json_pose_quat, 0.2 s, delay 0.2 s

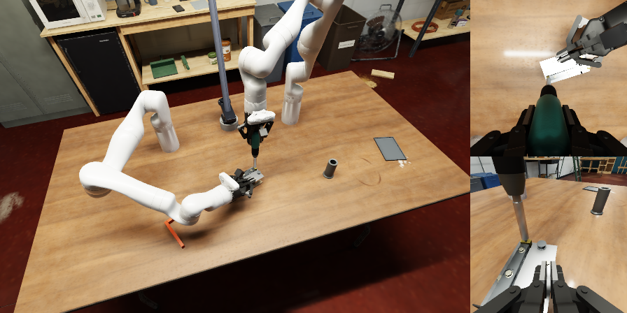R 440 -17 73, -44 80 -41, 87 48 0, 4. L 369 26 246, 1 0 -100, 0 -100 0, 35. Camera 1001 -186 923, -64 13 -76, 26 96 -5
{"right": {"position": [0.440, -0.017, 0.073], "rotation": [0.468, -0.427, -0.723, -0.275], "gripper": 0.004}, "left": {"position": [0.369, 0.026, 0.246], "rotation": [0.000, -1.000, -0.001, -0.006], "gripper": 0.035}}

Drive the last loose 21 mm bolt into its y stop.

{"right": {"position": [0.440, -0.018, 0.068], "rotation": [0.464, -0.429, -0.725, -0.273], "gripper": 0.006}, "left": {"position": [0.369, 0.028, 0.240], "gripper": 0.026}}
